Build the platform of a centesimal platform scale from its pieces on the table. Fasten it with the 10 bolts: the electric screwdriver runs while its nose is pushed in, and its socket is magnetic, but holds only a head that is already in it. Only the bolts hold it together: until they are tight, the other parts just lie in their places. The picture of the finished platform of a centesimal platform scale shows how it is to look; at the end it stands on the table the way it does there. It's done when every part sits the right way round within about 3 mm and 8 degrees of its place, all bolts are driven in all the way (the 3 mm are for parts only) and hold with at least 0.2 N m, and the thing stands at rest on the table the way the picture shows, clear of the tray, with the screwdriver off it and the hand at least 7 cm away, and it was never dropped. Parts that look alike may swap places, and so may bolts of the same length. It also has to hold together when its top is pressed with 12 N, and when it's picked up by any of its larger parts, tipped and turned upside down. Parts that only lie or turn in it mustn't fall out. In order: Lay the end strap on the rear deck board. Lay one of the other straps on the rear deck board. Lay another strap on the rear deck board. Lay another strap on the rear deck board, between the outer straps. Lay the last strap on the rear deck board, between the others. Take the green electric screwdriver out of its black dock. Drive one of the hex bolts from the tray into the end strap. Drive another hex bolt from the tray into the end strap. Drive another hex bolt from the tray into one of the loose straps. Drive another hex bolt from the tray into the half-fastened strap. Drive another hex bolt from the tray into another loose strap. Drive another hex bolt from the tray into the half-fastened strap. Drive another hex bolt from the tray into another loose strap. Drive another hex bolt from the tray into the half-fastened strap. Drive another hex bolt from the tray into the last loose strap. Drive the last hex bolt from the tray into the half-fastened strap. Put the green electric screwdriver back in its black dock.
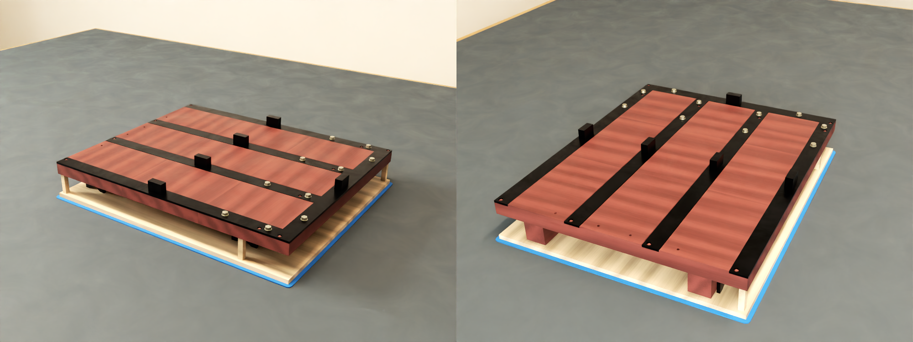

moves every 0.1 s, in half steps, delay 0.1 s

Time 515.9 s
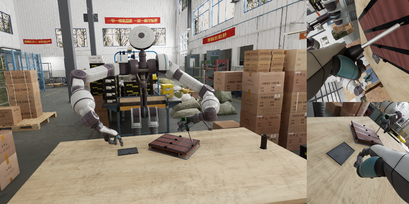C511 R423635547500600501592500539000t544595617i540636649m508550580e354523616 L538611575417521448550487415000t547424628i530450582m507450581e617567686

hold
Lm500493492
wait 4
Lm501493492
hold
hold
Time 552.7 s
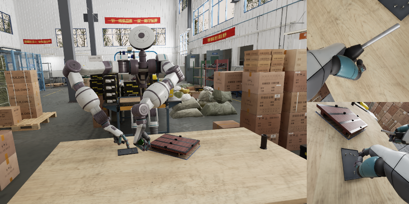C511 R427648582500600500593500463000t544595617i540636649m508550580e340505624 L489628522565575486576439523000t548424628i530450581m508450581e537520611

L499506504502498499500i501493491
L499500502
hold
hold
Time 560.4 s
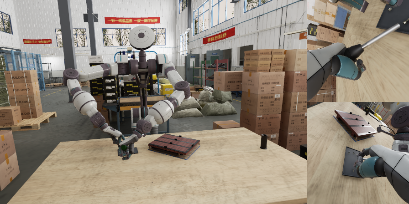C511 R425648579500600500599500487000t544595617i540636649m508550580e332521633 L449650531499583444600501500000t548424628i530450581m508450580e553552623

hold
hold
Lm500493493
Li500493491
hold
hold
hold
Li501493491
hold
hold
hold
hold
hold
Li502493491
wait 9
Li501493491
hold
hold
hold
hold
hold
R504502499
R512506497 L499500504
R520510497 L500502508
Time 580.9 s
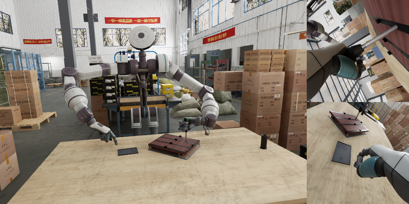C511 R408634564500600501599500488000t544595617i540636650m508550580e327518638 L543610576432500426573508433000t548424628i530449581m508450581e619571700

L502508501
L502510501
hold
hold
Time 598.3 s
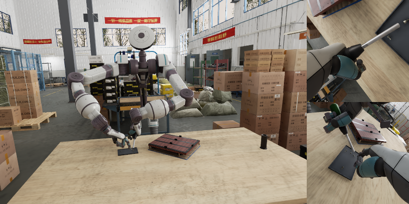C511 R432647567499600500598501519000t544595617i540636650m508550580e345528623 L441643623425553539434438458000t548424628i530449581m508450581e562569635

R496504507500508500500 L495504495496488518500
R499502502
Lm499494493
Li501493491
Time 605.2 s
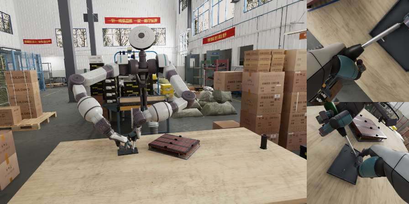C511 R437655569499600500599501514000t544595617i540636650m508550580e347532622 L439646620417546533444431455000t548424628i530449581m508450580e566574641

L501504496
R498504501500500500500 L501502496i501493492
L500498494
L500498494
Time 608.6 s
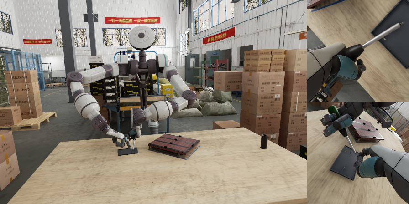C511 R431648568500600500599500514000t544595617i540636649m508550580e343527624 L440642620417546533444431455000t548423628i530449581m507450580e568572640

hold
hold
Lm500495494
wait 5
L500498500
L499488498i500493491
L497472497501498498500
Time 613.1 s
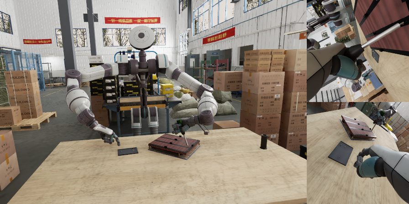C511 R415635554500600500599500514000t544595617i540636649m508550580e339522627 L526612562412521457540486410000t547423628i529449581m508450581e607563665

hold
Li501493491m499495494
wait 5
Lm500495494
Li502493492
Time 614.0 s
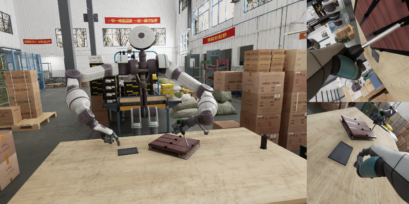C511 R415635554500600500599500514000t544595617i540636649m508550580e339522627 L526612562412521457540486410000t547423628i529449581m507450581e607563665

Lm501495494
hold
hold
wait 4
Li501493491
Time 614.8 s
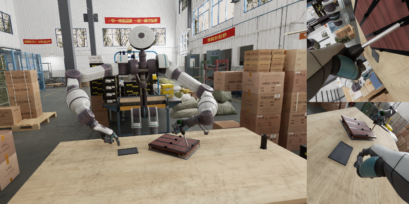C511 R415635554500600500599500514000t544595617i540636649m508550580e339522627 L526612562412521457540486410000t548423628i530449581m508450581e607563665

Lm499495494
hold
Li500493492
hold
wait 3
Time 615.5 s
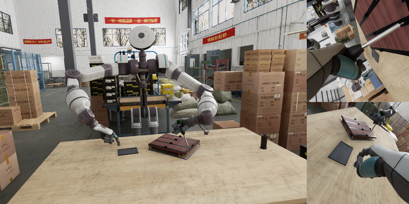C511 R415635554500600500599500514000t544595617i540636649m508550580e339522627 L526612562412521457540486410000t547423628i529449581m507450581e607563665

hold
hold
Lm501495494
Li501493491
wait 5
Li502493491m500495494
hold
hold
L500500500
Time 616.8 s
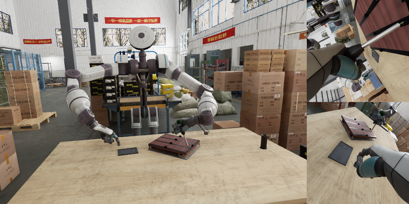C511 R415635554500600500599500514000t544595617i540636649m508550580e339522627 L526612562412521457540486410000t548423628i530449581m508450580e607563665

L502504499
L502506499
L502506499i501493492m499495494
L500504500
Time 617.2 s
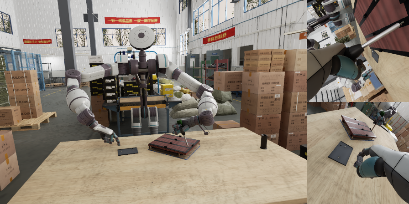C511 R415635554500600500599500514000t544595617i540636649m508550580e339522627 L526613562412521457540486410000t548423628i530449581m508450580e607563665

L500504500
L498502501i500493492
L498502501502500499500
L496502501
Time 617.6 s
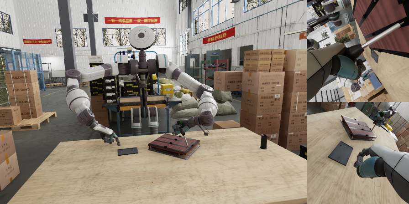C511 R415635554500600500599500514000t544595617i540636649m508550580e339522627 L526613562412522457540486410000t548423628i530449581m507450581e606563665

L496502501
L496500501
L496500501m501495494
L506496498502500506500
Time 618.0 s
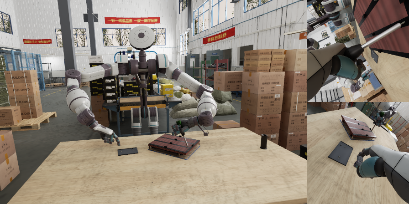C511 R415635554500600500599500514000t544595617i540636649m508550580e339522627 L525614562412522457540486410000t547423628i529449581m507450581e606564665

L517488494504500515500
L527486491507500521500i502493491
L529488492507500521500
L529488490507500519500
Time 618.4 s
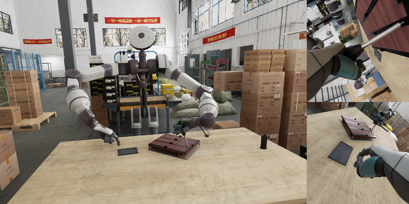C511 R415634554500600500599500514000t544595617i540636649m508550580e339522627 L528612561410515458541493409000t547423628i530449581m508450581e604565664

L529488490507498519500
L528490489507498521500
L528492489507500521500
L519494493505500513500
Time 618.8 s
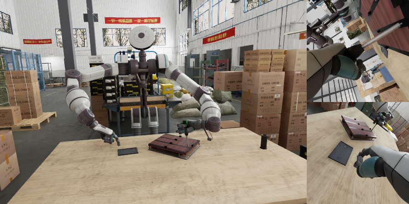C511 R415634554500600500599500514000t544595617i540636649m508550580e339522627 L534609559409503458542503409000t548423628i530449581m508450581e600568661

hold
hold
L500500500m499495493
Li500493492
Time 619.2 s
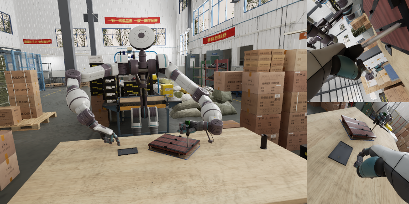C511 R415635554500600500599500514000t544595617i540636649m508550580e339522627 L537608558409498458541508409000t548423628i530449581m508450581e597569660

hold
hold
L500502500
L500508500
L500512500
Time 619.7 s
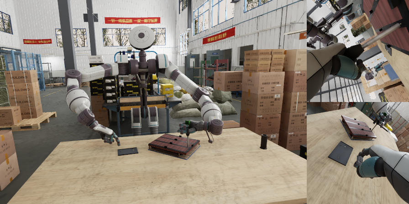C511 R415634554500600500599500514000t544595617i540636649m508550580e339522627 L537608558409499458542508409000t547423628i529449581m507450580e597569660

L500514500
Lm501495494
Li502493492
hold
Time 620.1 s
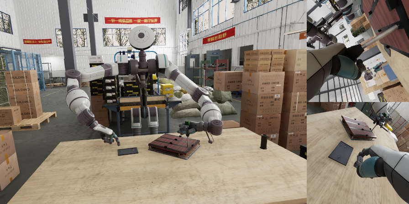C511 R415635554500600500599500514000t544595617i540636649m508550580e339522627 L537610558409500458542508409000t547423628i529449581m507450580e597569659

L502508501
hold
L502510501
Li501493491
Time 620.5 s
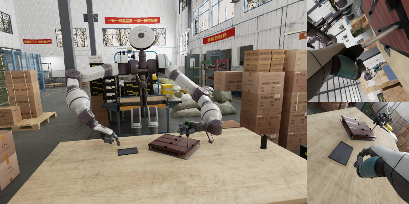C511 R415635554500600500599500514000t544595617i540636649m508550580e339522627 L537610558409501458542508409000t548423628i530449581m508450580e597569659

L502508501499500504500
hold
L502510501
hold
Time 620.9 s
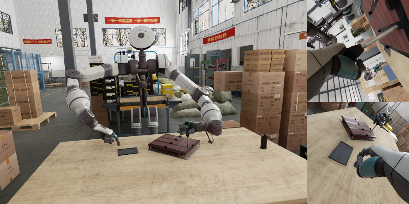C511 R415635554500600500599500514000t544595617i540636649m508550580e339522627 L537610558409501458542508409000t548423628i530449581m508450580e597569659

hold
L502508501
Lm500495494
L502508501
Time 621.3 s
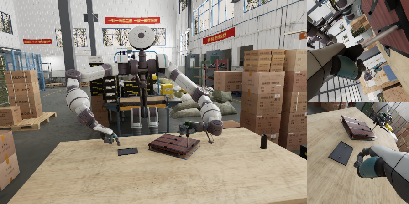C511 R415635554500600500599500514000t544595617i540636649m508550580e339522627 L537610558409501458542508409000t548423628i530449581m508450580e596569659

hold
L502510501
hold
hold
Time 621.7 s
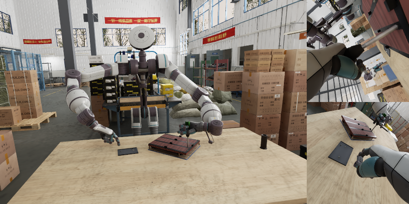C511 R415634554500600500599500514000t544595617i540636649m508550580e339522627 L537610558409500458542508409000t548423628i530449581m508450580e596569659

hold
L502510501
hold
L501510502
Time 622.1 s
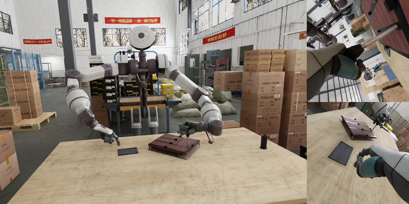C511 R415635554500600500599500514000t544595617i540636649m508550580e339522627 L537611558409500458542508409000t548423628i530449581m508450580e596569659

hold
hold
L502510501
hold
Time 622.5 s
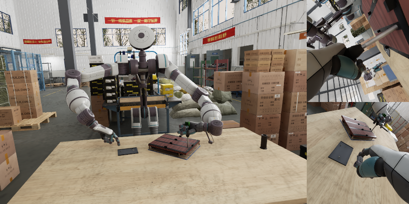C511 R415635554500600500599500514000t544595617i540636649m508550580e339522627 L537611558409501458542508409000t548423628i530449581m508450580e596569659

L502512501
hold
Lm500494495
L501510504
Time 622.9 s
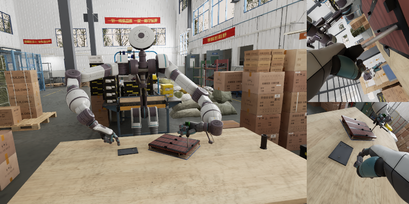C511 R415634554500600500599500514000t544595617i540636649m508550580e339522627 L537611558409501458542508410000t548423628i530450581m508450580e596569659

hold
L502510501
hold
Le465546509
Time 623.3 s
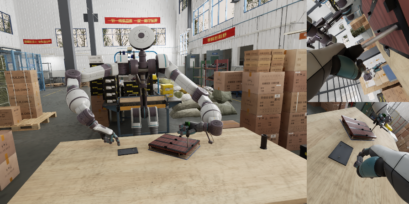C511 R415634554500600500599500514000t544595617i540636649m508550580e339522627 L537611558409501458542508409000t548423628i530449581m507450581e596569659

hold
hold
hold
hold
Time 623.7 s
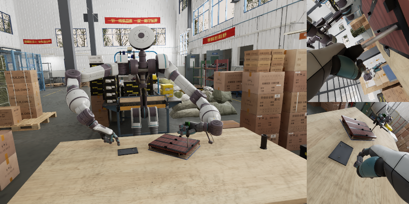C511 R415634554500600500599500514000t544595617i540636649m508550580e339522627 L537611558409501458542508409000t548423628i530449581m507450581e593574660

hold
Lm500494494
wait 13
Lm501494493
hold
hold
hold
Li501493492
hold
hold
hold
hold
hold
Lm500494494
hold
hold
hold
hold
hold
hold
hold
hold
Li502493491
hold
hold
hold
Lm500494493
hold
hold
Li501493491
hold
hold
hold
hold
hold
hold
hold
hold
hold
hold
hold
hold
L501504502
R499500498 L501482502497498503500
R497498497500496500500 L496462501494492502500
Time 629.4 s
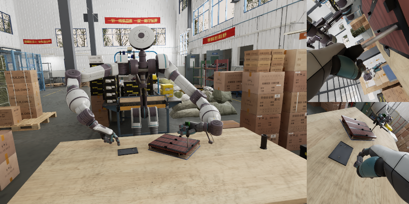C511 R415634554500600500599500514000t544595617i540636649m508550580e339522627 L537611558409501458542508409000t548423628i530449581m508450580e593574660

R495498495500488500500 L486448504487478499500
R492500492500478500500 L468446512482466494500
R492504484502470499500 L443458521479458491500
R493504473502464499500 L422468525479454489500m500494494
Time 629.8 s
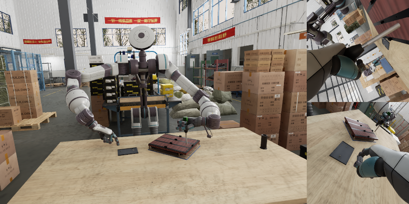C511 R414634553500600500597500522000t544595617i540636649m508550580e341523625 L533601558416498446554500416000t548423628i530449581m508450580e602575672

R503506464500458500500 L401480524480452487500
R512508458501454502500 L386490522481450484500i500493491
R526510458501454502500 L381498519483450482500
R535510462501456502500 L384502516485454481500e506502515
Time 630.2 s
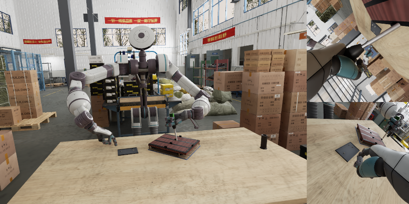C511 R414634546501600500587499550000t544595617i540636649m508550580e353527617 L514596561438495421578481440000t548423628i530449581m508450580e609580691

R532508473501468504500 L414500512488466487500
R521506486501482504500 L451500509494482493500
R511504495499492502500 L477500506498492494500
R510502497498494501500 L480502503501494496500
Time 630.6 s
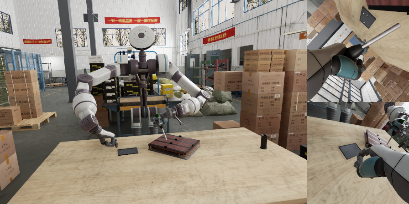C511 R420636540500600501573499569000t544595617i540636649m508550580e368531609 L497596562459491409588469463000t547423628i529449581m508450580e609580692

R508504498500494500500 L482504503501494496500i501493492
R510506497501494502500 L482504501501494496500
R510506497501494502500 L482502501501494496500
R512502497500492500500 L482500501501494496500
